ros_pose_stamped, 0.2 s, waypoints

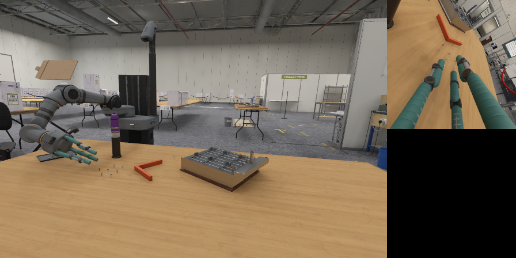R 664 202 813, 1 96 -30, -7 30 95, 34. Base. Camera 1300 749 1086, -96 -18 -19, -19 98 2
pose: {position: {x: 0.6636, y: 0.2017, z: 0.8134}, orientation: {x: -0.025, y: 0.804, z: 0.593, w: 0.023}}
gripper: {position: 0.0338}
base: {forward: 0.0000, left: 0.0000, turn_left: 0.000}

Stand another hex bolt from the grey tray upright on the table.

pose: {position: {x: 0.6614, y: 0.1875, z: 0.8141}, orientation: {x: -0.074, y: 0.819, z: 0.566, w: 0.056}}
base: {forward: 0.0000, left: -0.0009, turn_left: 0.000}
